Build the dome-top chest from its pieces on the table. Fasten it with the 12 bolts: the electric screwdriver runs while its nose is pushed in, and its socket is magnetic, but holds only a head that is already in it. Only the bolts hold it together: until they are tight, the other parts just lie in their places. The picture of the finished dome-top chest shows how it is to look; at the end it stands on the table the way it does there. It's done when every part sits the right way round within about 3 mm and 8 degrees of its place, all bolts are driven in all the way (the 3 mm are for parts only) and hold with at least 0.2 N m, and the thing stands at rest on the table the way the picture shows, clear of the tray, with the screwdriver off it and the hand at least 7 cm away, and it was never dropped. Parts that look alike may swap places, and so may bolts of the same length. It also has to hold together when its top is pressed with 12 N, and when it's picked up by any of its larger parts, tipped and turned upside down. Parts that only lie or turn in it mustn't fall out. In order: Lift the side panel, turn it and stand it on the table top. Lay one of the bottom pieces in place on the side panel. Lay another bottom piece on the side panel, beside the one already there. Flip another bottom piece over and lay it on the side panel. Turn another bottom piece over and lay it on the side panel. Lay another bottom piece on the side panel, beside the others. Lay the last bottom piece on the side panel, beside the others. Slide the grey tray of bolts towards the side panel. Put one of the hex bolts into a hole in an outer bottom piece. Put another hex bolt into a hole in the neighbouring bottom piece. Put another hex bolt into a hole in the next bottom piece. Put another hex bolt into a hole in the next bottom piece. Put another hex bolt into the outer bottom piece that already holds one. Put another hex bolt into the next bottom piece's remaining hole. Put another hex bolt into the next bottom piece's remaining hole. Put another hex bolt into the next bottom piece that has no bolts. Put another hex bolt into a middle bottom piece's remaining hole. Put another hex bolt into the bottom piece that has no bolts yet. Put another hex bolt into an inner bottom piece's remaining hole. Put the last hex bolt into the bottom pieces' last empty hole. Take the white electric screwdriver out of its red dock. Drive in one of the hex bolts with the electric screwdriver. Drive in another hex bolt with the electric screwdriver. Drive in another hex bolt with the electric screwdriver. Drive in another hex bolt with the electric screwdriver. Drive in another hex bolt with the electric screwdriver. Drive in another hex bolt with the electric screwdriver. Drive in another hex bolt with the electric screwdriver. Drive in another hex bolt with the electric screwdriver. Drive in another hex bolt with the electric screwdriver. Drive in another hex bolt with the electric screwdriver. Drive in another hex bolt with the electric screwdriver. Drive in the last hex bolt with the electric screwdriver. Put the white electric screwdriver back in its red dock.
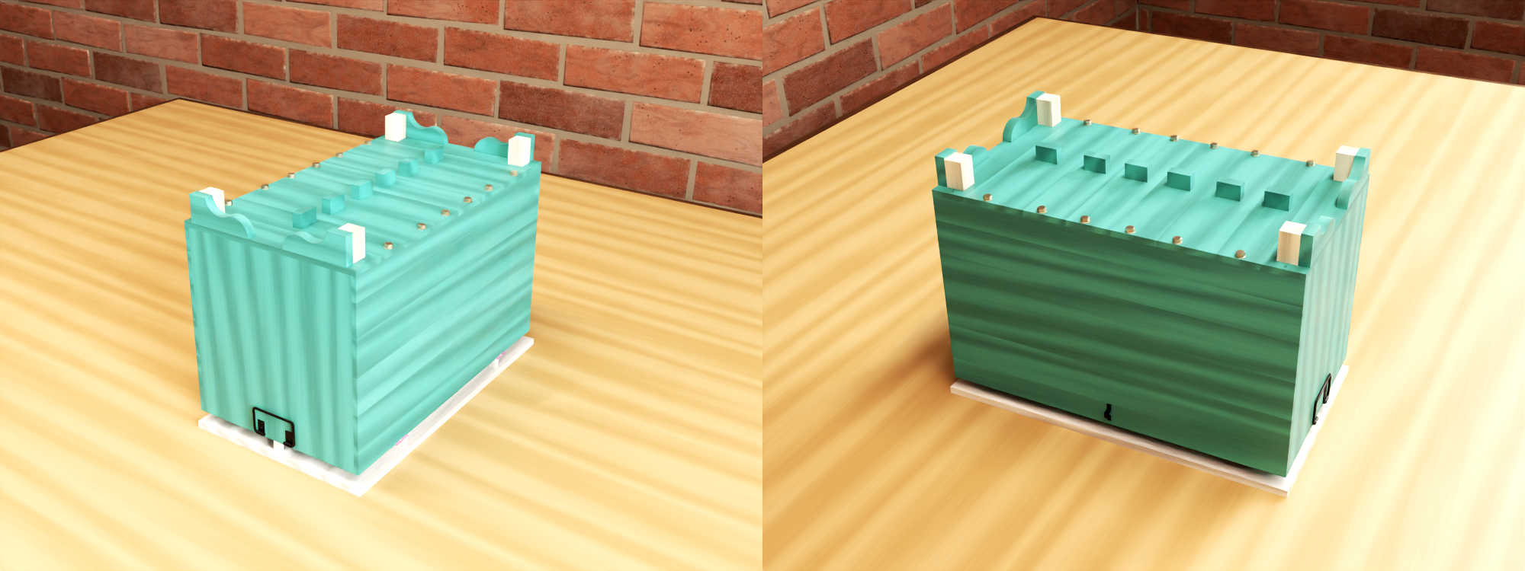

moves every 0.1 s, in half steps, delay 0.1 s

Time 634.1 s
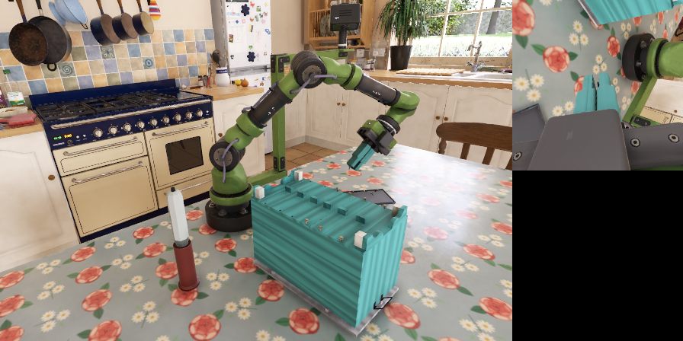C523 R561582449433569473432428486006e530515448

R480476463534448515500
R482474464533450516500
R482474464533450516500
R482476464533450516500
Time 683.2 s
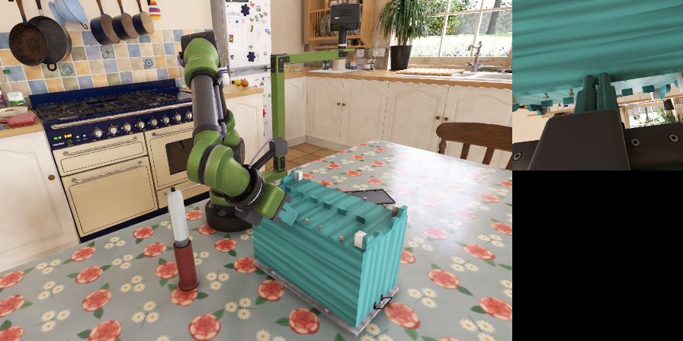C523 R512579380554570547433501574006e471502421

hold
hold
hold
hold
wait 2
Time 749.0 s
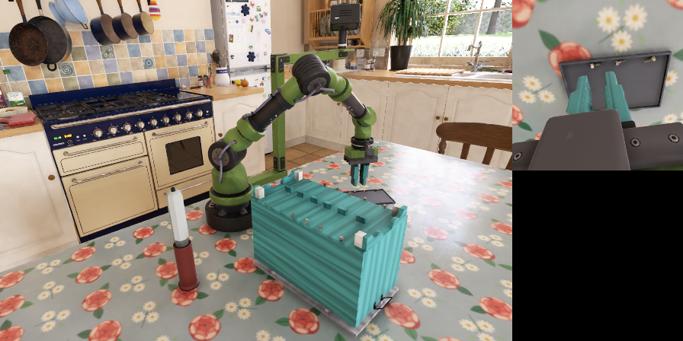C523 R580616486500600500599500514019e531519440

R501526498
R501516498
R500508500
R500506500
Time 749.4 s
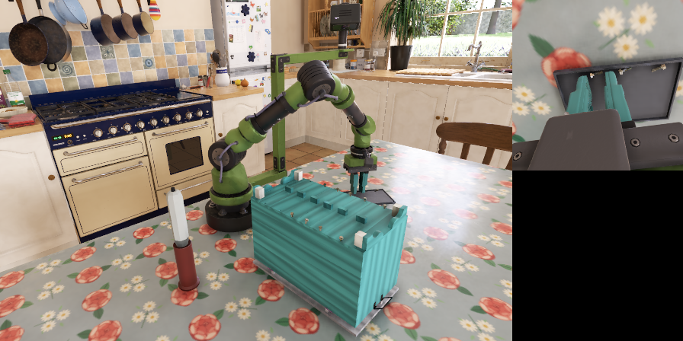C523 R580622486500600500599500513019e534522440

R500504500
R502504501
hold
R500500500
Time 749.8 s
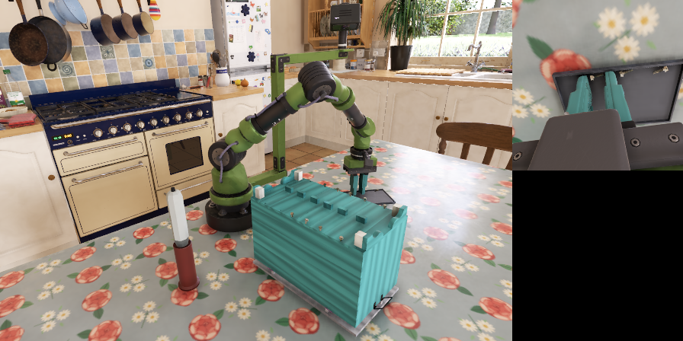C523 R580623486500600500599500513019e534522440

R500500500500500500492
hold
hold
hold
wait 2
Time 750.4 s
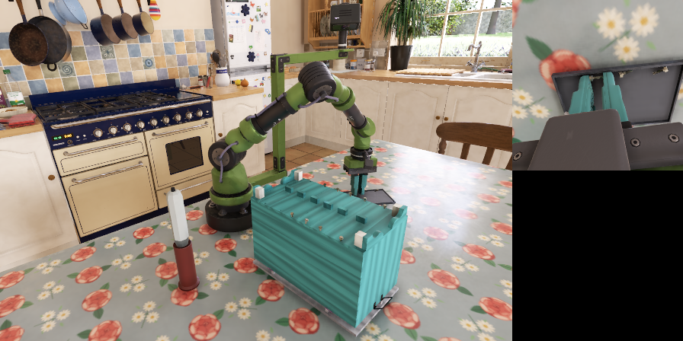C523 R580623486500600500599500513014e534522440

hold
R500500500500500500496
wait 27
R500498500500498500500
R500488497500482500500
R500480493500466500500
R499486487500450500500
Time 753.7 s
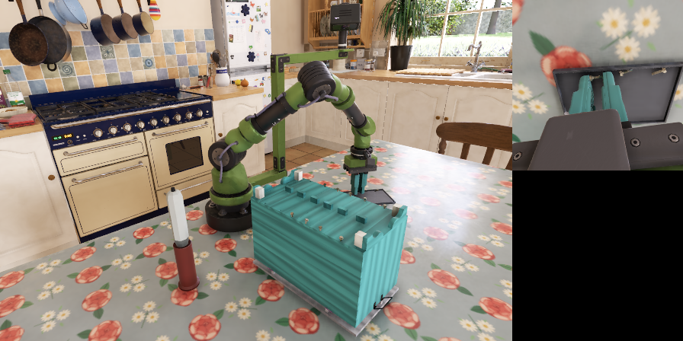C523 R580621486500600500598500522014e534522440

R501498486500442500500
R501512488500448500500
R502518494500462500500
R500514497500480500500
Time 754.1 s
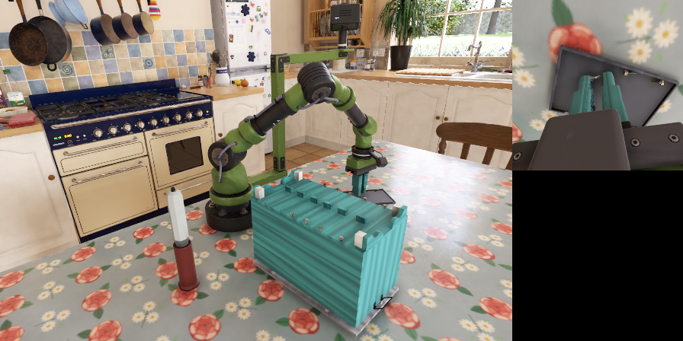C523 R580622483500600500583500556014e533523437

hold
R500500500
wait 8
R500500500500498500500
hold
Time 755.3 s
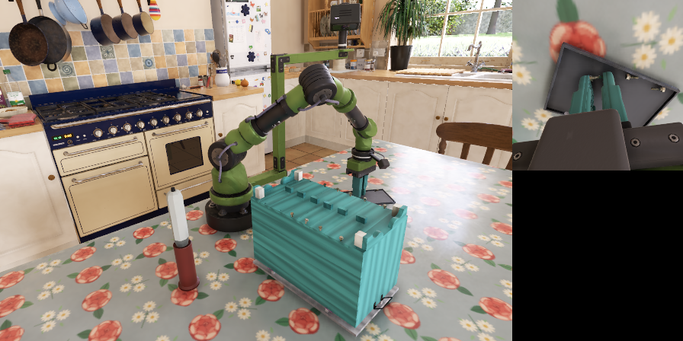C523 R580623483500600500580500560014e534524436

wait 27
R500500500500500500514
R500500500500500500505
hold
hold
hold
hold
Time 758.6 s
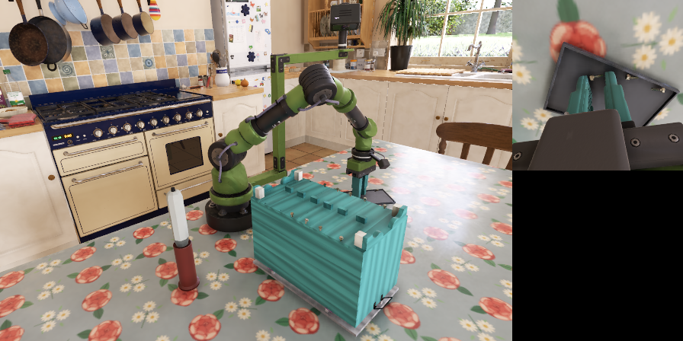C523 R580623483500600500579500561019e534524436

hold
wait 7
R500490500
R500472500501502498500
R500454500505512496491e476480485
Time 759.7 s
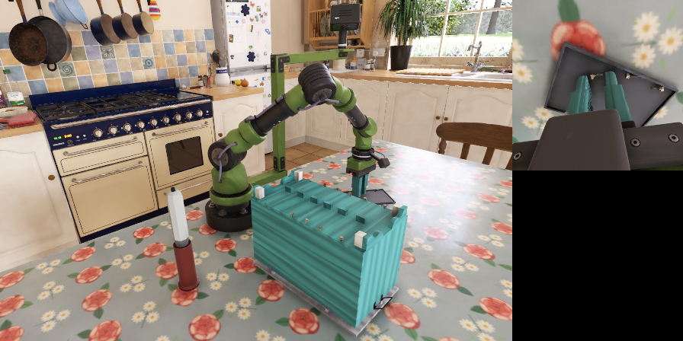C523 R580620483501600500579499561019e533522436

R496444502514530495500
R495448506522546494500
R497460508526554492500
R497472508527556490500
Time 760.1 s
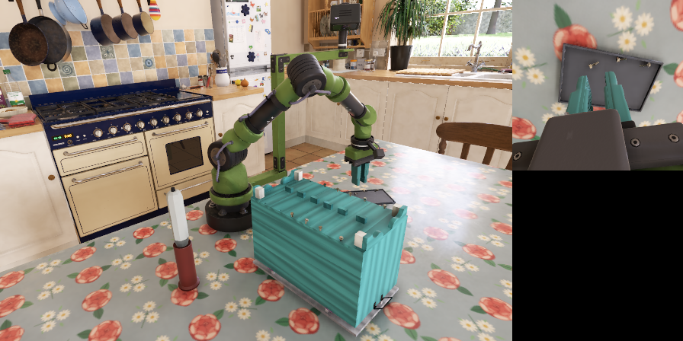C523 R580610484506599511592490539019e527518432

R500478507529558491500
R500482507529558491500
R501486506529558491500
R500488503529556491500
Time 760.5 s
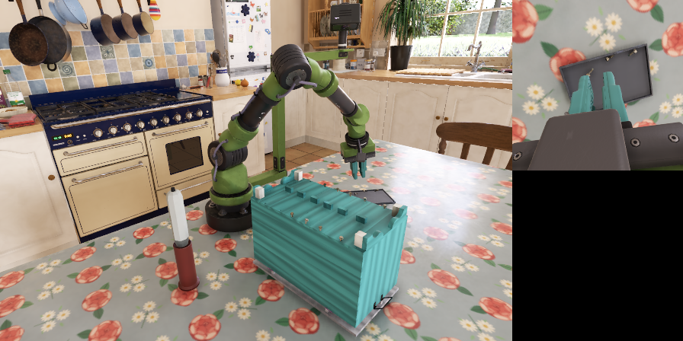C523 R579606485521594526598480494010e518512427

R500490503529556494500
R499492502529556494500
R500496500531556495500
R501506498532554496500
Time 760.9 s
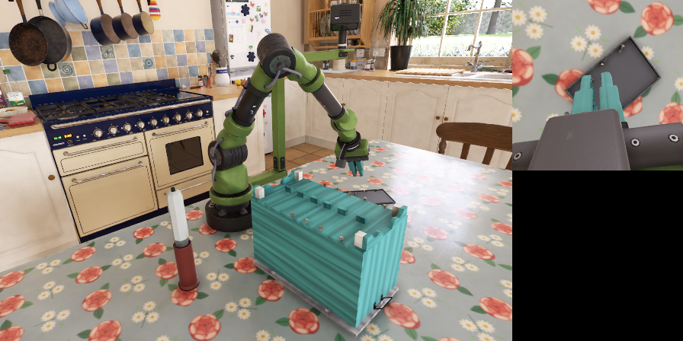C523 R579604486538586533585482451010e510506430

R501520498536550499500
R500532500533542499500
R500540500522526501500
R500534500512512501500
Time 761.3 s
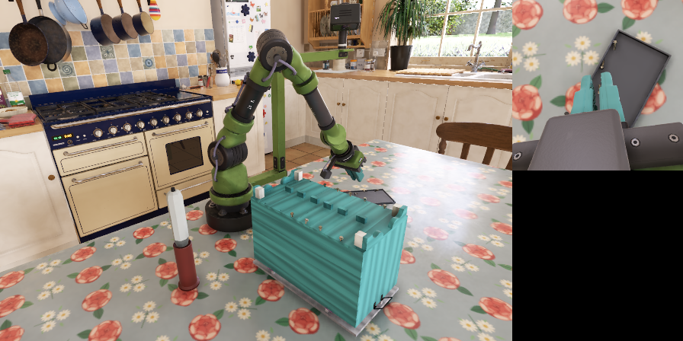C523 R580609486550578538563497423010e509503436

R500518500
hold
R500500500
hold
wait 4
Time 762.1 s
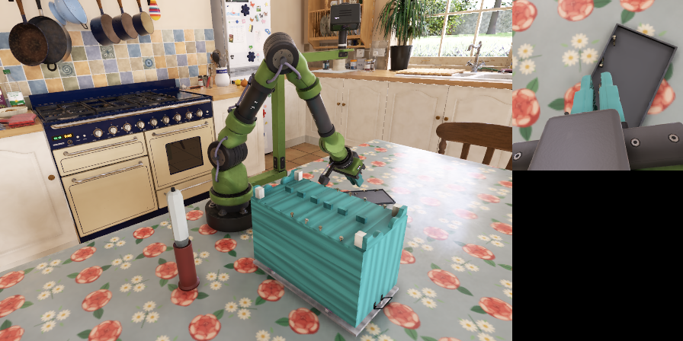C523 R580612486551577539561500421010e513505437

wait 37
R499508502
R500520503
R499528504500498500500
R500530503
R500526500500498500500
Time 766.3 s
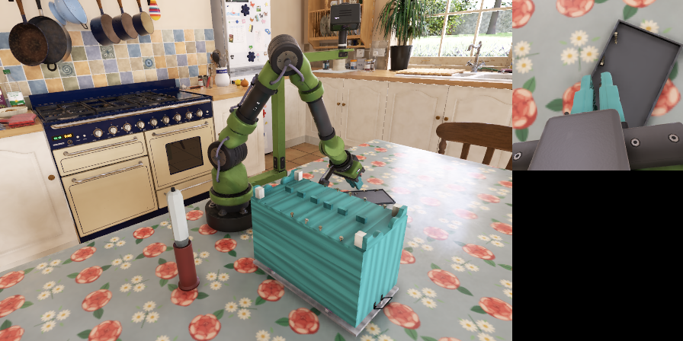C523 R580616486551577539562500421010e516507438

R500516500
R500510500
R500506500
R501506498
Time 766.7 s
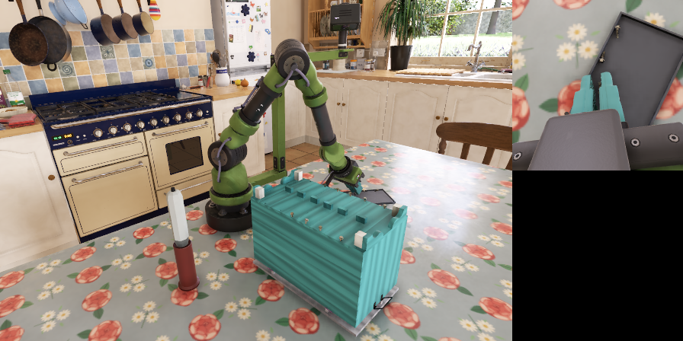C523 R580620486550577540562500422010e519509439

hold
R500502500
hold
R500500500500500500490
R500500500
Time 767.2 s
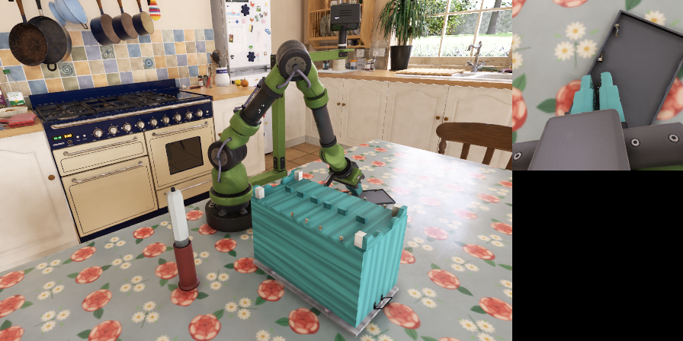C523 R580621486551577540562500422010e520509439

hold
hold
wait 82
R500498500
R500480500
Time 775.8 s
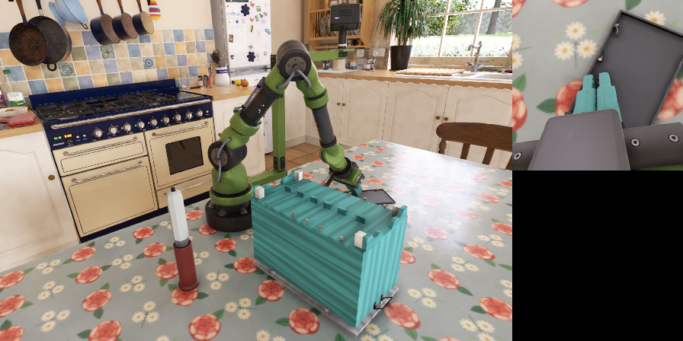C523 R580621486551577540562500422006e520509439

R500458500
R499438494495502504500
R495426486490502507500
R490430470479502515500
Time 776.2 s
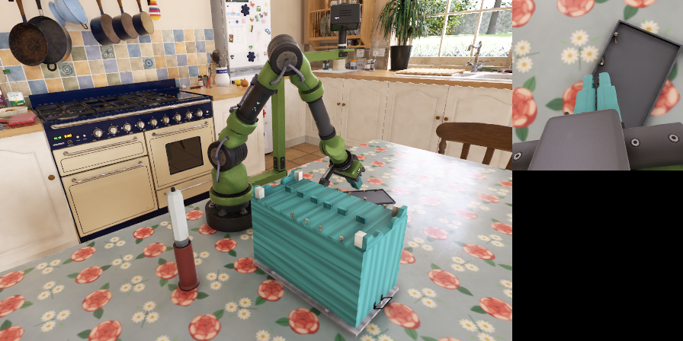C523 R580613486550578538562499421006e513505438

R483442455469504522500
R475450447464506526500
R467454444464504528500
R462458440466502532500
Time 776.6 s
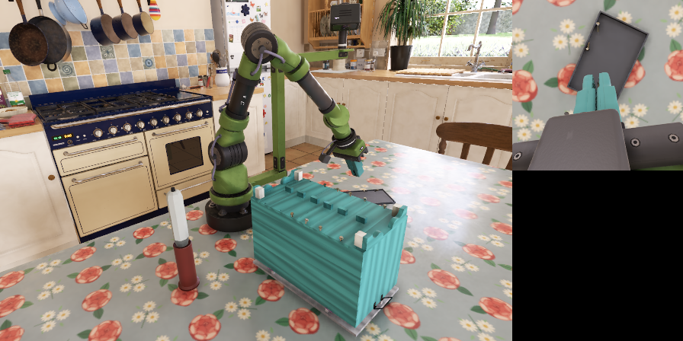C523 R576599477539590520560491420006e499498439

R458458435467502535500
R452454433467502535500
R449450431470502535500
R446448428473502537500
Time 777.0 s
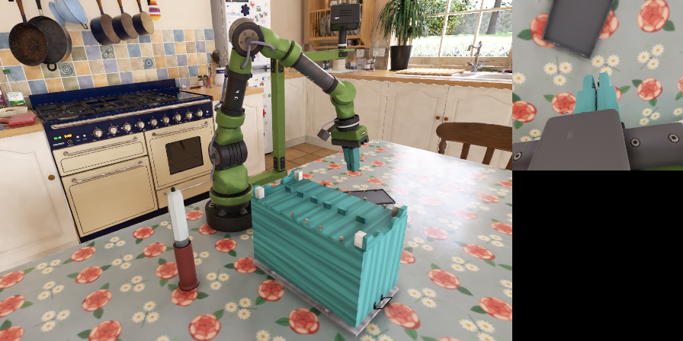C523 R567590464517598496561486422006e493495445

R442448427474500538500
R437448427476500537500
R437450424476500537500
R432452423476500539500
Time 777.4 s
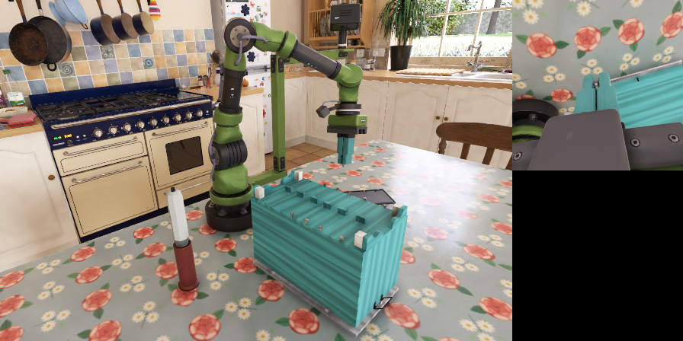C523 R555579448492597477564487425006e489494450

R430456424478502541500
R429476428480502540500
R432500433484502538500
R445522450490500530500
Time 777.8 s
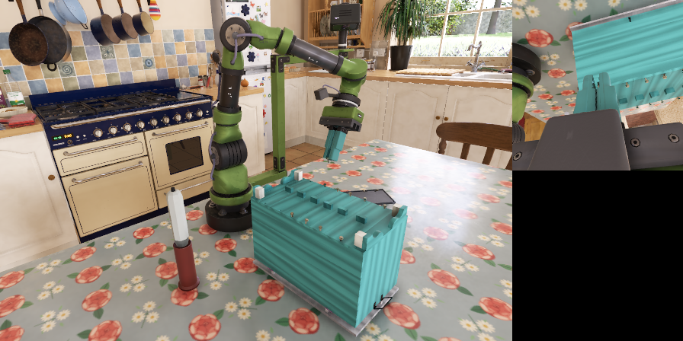C523 R541570432466586462566493425006e488494450

R464530468496500519500
R482522484497500510500
hold
R500502500
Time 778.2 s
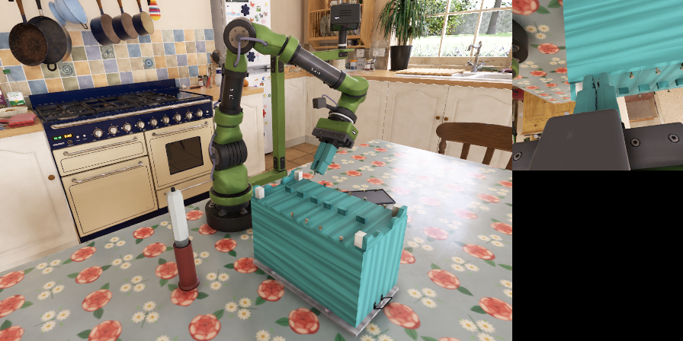C523 R532575425453577458566500425006e490495446

hold
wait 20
R498502499
R490504490
R483506483
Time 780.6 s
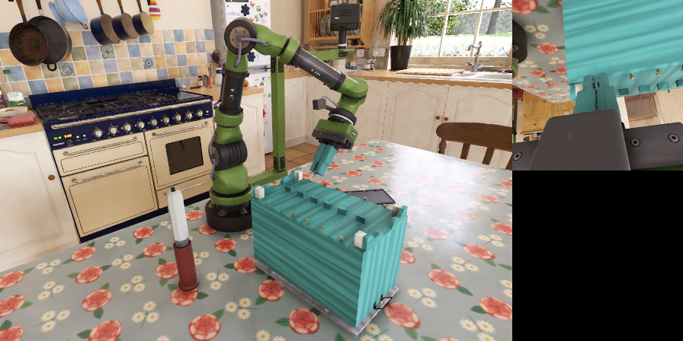C523 R532575424453577458567500425006e491495446

R486508485
R493508492
R497506498
R498504499
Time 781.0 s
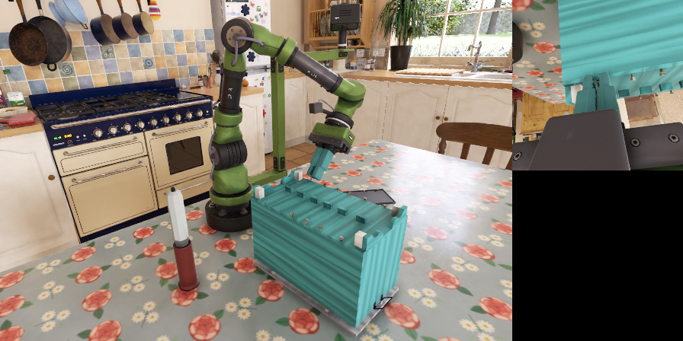C523 R530577422453577458566500425006e489494447

R498504499
hold
hold
R499500502
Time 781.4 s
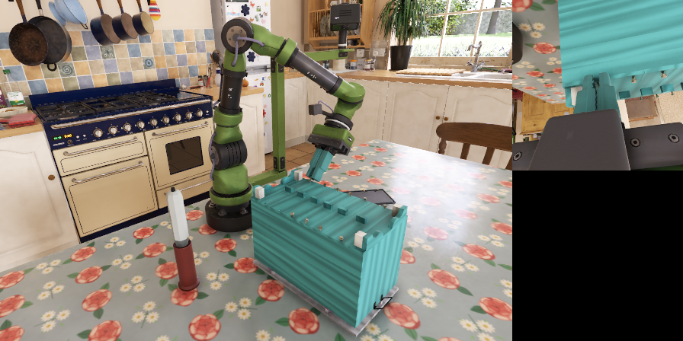C523 R529577421453577458566500425006e489494447

R497500500
R500502497
hold
R502502497
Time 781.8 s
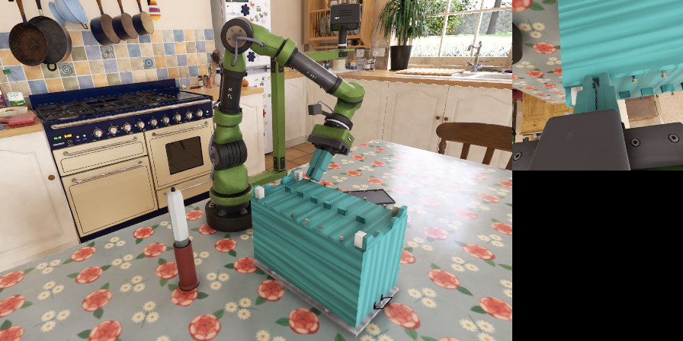C523 R529577421453577458566500425006e489494447

R503502500
hold
R502502501
R500502503
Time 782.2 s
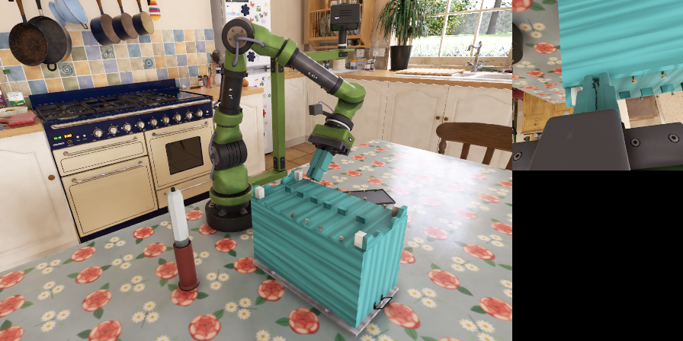C523 R530578421452577458566500425006e490494446

R499502502
R497502498
hold
R501500496
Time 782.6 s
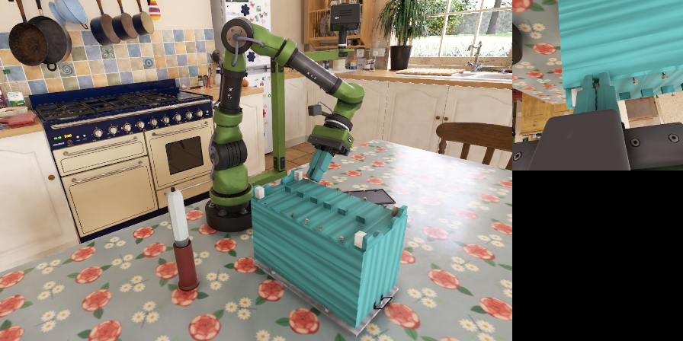C523 R529578421453577457567500425006e489494447

R502500497
R504502498
R503502500
R500504500
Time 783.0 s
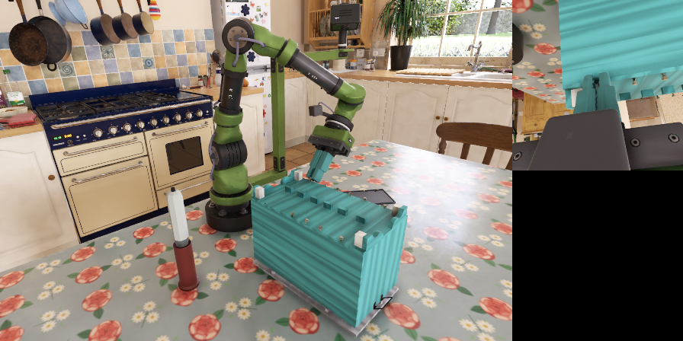C523 R530578421452577458566500425006e490494446

hold
hold
hold
hold
hold
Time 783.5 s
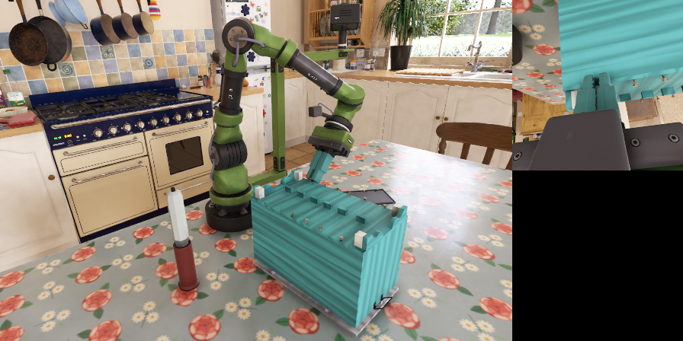C523 R529579421453577458566500425006e490494446

hold
hold
hold
hold
hold
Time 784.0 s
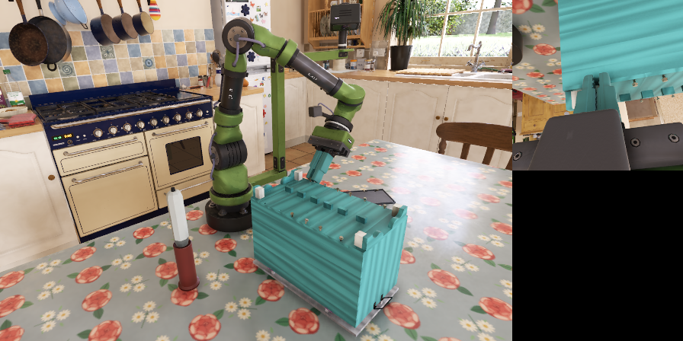C523 R530579421453577458566500425006e490494446

hold
hold
hold
hold
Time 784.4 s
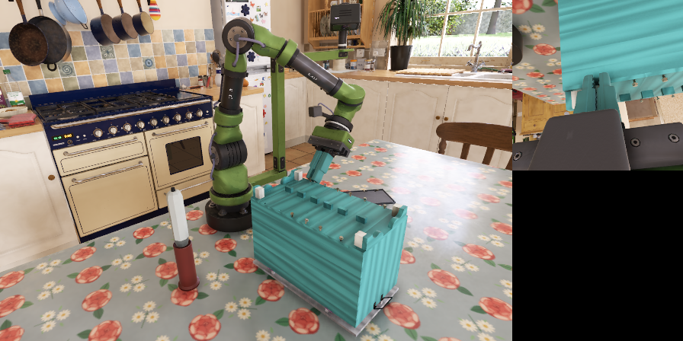C523 R530579421453577458566500425006e490494446

hold
hold
hold
hold
